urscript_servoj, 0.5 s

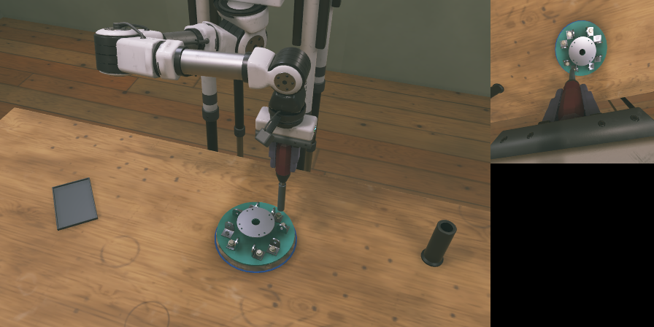R joints 33 106 -75 121 -68 94 92, 573 204 211, 0 0 -100, -1 -100 0, 31. Torso joints 567. Base. Camera 1236 345 869, -68 -23 -70, -31 95 -1
servoj([0.5676, 1.8523, -1.3110, 2.1071, -1.1947, 1.6353, 1.5986])
rq_move(183)
set_torso([0.567])
set_base([0.000, 0.000, 0.0000])

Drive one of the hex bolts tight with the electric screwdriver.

servoj([0.5787, 1.8349, -1.3398, 2.1316, -1.2221, 1.6154, 1.6008])
rq_move(254)
set_base([0.000, 0.000, 0.0002])
